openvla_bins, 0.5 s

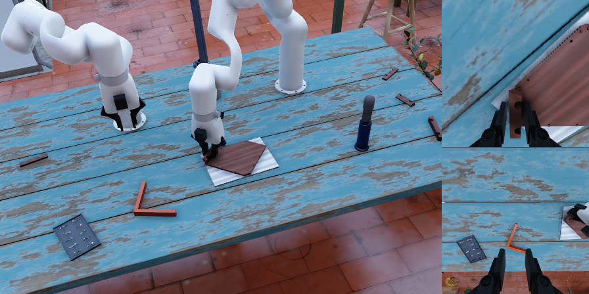R -281 -78 1398, 8 74 67, 96 -23 15, 31. L -38 8 1598, 8 74 67, 90 23 -37, 27. Camera 1113, -7 -74 -67

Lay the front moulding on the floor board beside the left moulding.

128 128 128 128 128 128 88 128 106 108 128 127 127 77
